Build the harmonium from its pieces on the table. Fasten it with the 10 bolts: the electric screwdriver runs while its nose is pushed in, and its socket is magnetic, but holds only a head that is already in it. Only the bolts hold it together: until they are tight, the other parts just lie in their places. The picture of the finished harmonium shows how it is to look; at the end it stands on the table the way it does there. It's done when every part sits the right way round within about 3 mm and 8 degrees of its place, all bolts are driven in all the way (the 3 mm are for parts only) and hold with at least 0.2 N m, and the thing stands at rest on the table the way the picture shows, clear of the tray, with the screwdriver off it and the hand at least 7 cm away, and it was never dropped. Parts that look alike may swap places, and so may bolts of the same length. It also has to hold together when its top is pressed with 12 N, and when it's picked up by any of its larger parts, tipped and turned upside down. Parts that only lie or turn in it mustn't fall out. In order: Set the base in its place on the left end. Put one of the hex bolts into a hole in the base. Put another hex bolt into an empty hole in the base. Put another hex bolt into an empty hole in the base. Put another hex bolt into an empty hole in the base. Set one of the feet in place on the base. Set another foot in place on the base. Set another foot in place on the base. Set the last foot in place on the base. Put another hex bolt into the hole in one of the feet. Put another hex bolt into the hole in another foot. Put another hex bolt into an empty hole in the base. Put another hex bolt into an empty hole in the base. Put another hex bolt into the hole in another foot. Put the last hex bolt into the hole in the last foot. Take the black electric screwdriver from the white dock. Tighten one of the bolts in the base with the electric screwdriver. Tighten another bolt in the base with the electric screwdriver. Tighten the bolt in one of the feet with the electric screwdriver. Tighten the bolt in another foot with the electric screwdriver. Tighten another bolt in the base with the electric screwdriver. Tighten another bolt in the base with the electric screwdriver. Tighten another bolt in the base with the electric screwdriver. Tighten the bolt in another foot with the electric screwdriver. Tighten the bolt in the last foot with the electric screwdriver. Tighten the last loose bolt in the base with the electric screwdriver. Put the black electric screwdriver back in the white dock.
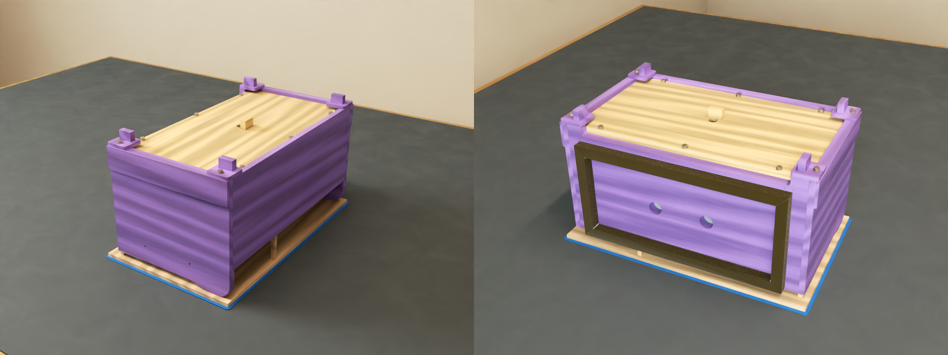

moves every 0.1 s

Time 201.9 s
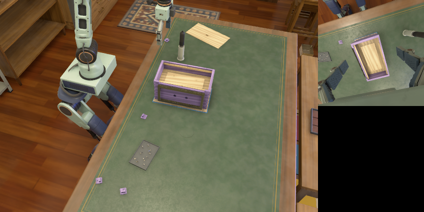C550 R503716547500600501529499596138e416646541

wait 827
B500501500
B499505500
B498509500
B497514500
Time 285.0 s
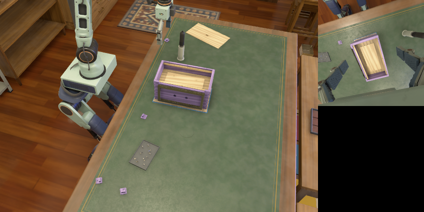C550 R503716548500600501529499596138e416646543

B496517500
B495521499
B494524499
B493528499
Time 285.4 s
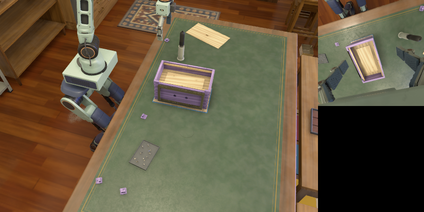C550 R504716557500600501529499596138e417646552

B493531500
B492533500
B492535499
B492536499
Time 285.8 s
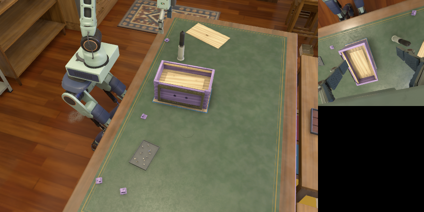C550 R505716572500600501530499596138e418646567

B492536499
B491536500
B491537500
B491537499
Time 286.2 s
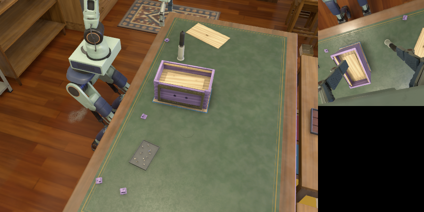C550 R506716589500600501530499596138e419646583

B492536499
B492534499
B492532500
B493529500
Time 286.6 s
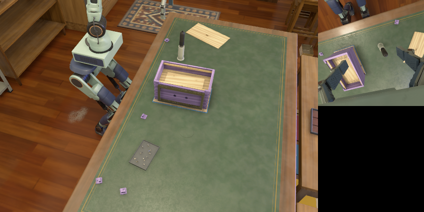C550 R508716604500600501530500595138e420646599

B494526499
B495523499
B496520500
B496516500
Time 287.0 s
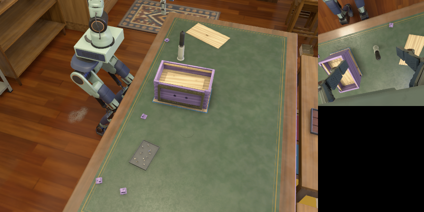C550 R509716614500600501530500595138e421646610

B497512500
B498508500
hold
B500503500
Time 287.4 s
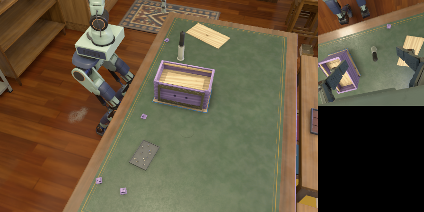C550 R509716619500600500530500595138e422646614

B499508500
B498516500
B497523500
B497528500
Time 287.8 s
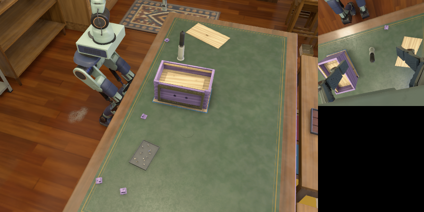C550 R510716624500600501530499595138e423646620

B496532500
B496533500
B496532500
B496529500
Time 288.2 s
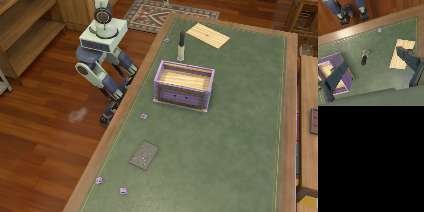C550 R513716639500600501530499595138e426646634

B497526500
B498521500
B498514500
B499507500
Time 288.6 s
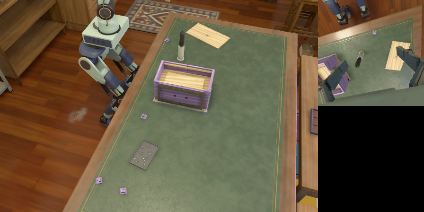C550 R515716648500600500530500595138e428646643

hold
hold
hold
hold
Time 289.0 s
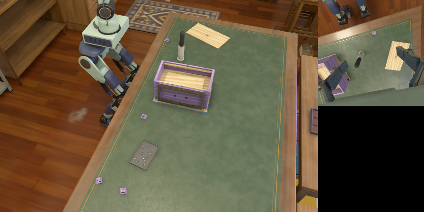C550 R515716648500600501530499595138e428646643

hold
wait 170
R503499501
R508498504500501500500
R518498507500502500500
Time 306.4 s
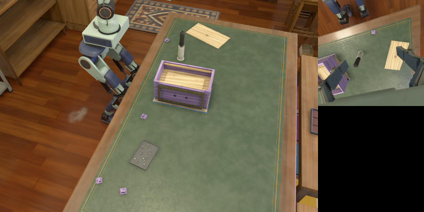C550 R518715650500600501531499595138e429646644

R528497511500503500500
R537499513500503500500
R544502514500504500500
R547507514500505500500
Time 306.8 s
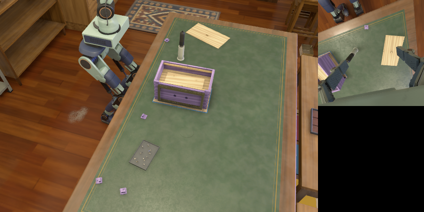C550 R535715655499600500537500593138e446651645

R546512514500505499460
R544516515500504499460
R543518514500504499460
R541522515500505499460
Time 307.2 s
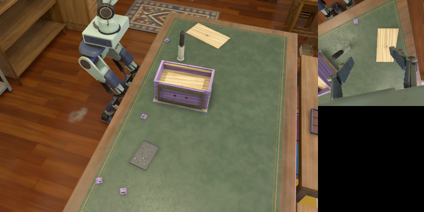C550 R552721661499600500542500591109e466662649

R537526516500505499460
R534530514500504499460
R533535510501504499460
R530539509501505499460
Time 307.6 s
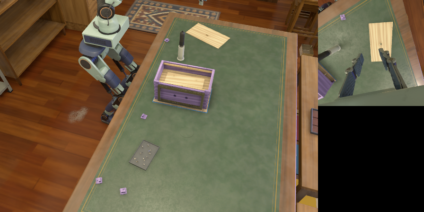C550 R569736667498600501549500587043e482676653

R526541509500505498472
R522542509500504498500
R519544506500504499500
R517546503500505499500
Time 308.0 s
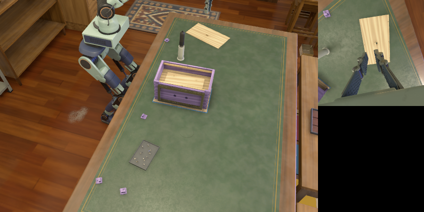C550 R578756671499600500555500583022e491689655

R515549502500505499500
R511549502500505499500
R509549504500505500500
R506547504500504500500
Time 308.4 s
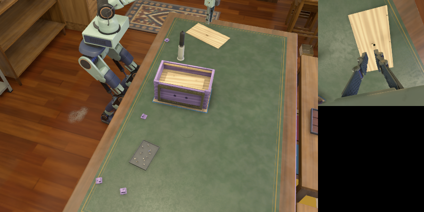C550 R583777672499600500561500579022e497700657

R505547502500503499500
R503541500500503499500
R501534501
R500525502500501499500
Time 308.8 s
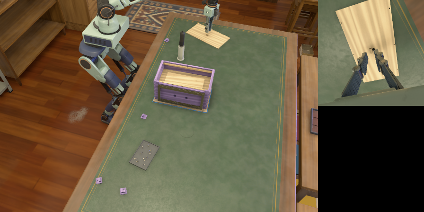C550 R584795672499600500564500577022e499707658

R499515501
R500506500
R500502500
hold
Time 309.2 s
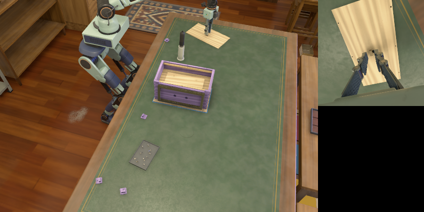C550 R584797673500600500564500577022e499708658

hold
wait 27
R500501500
R500503500
R500506501
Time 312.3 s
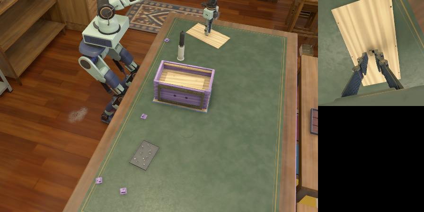C550 R584798673500600500564500577022e499708658

R500508501
R501508500501500500500
R500508499
R500507500
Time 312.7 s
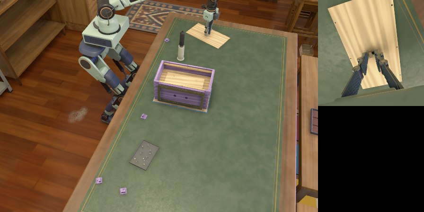C550 R584801673500600501564499577022e500710658

R500504501
R500502501
R500501500500500500478
hold
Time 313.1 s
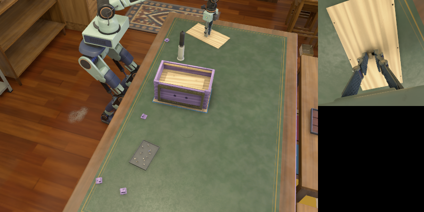C550 R584802673500600501564499577019e500710658

hold
hold
hold
hold
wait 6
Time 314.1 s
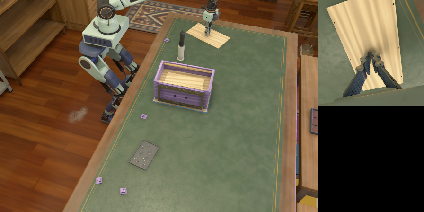C550 R584803673500600501564499577007e500710658

hold
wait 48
R500497500
R499493500
R498486500
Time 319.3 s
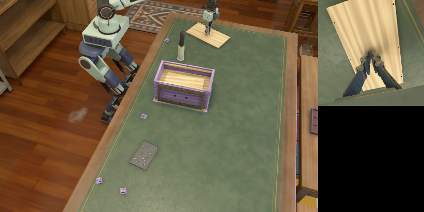C550 R583801673500600501564499577007e500709658

R498478498
R497469494
R496462490
R493459483
